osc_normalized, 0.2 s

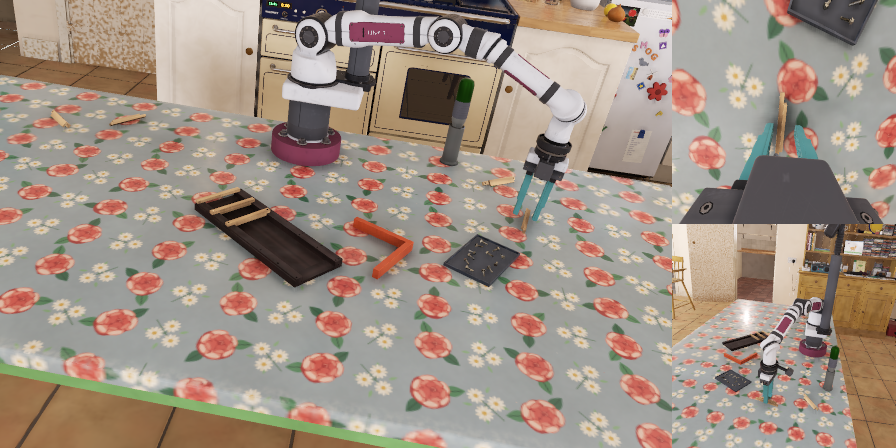R 174 520 26, -1 -6 -100, -23 -97 6, 30. Camera 1395 191 644, -86 -6 -51, -13 98 12

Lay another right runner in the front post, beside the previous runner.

[-0.008, -0.029, -0.033, -0.025, 0.017, -0.001, 0.25]
